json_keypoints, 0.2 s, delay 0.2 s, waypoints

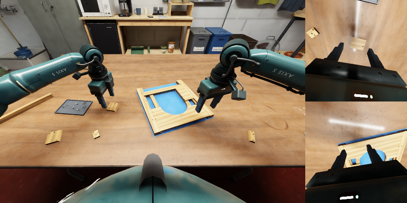R 419 -210 102, 0 4 -100, -34 94 3, 62. L 503 211 63, 0 0 -100, 99 -15 0, 73. Base. Head 0 44. Camera 112 0 428, 72 0 -69, 0 -100 0
{"right": {"points": [418.9, -214.3, 222.0, 432.7, -248.7, 100.7, 404.4, -171.5, 103.5]}, "left": {"points": [504.0, 210.9, 182.8, 549.4, 204.0, 62.6, 457.5, 218.0, 63.1]}, "base": [0.0, 0.0, 0.000], "head": [0.001, 0.767]}

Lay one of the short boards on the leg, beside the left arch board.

{"right": {"points": [402.9, -263.3, 232.1, 416.8, -300.7, 111.7, 388.5, -223.5, 112.5]}, "left": {"points": [507.5, 209.3, 164.8, 553.4, 201.9, 44.9, 461.6, 216.1, 44.8]}, "base": [0.0, 0.3, 0.000], "head": [0.005, 0.767]}
